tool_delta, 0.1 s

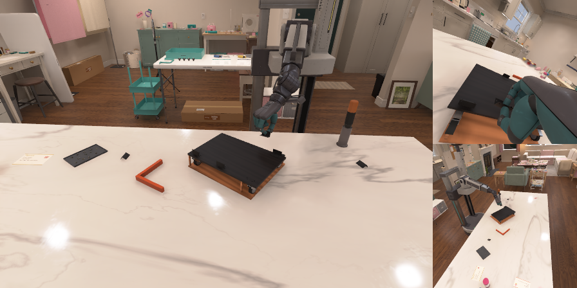R 186 456 816, -7 97 -22, -83 -18 -52, 0, tips 18 40 104, 21 51 102, 6 33 73, -8 29 66, -17 31 59. Base. Camera 573, 0 52 86, 100 1 0

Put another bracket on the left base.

R468523502491497490500t500503498i500497498m500500500r500500498l500500501
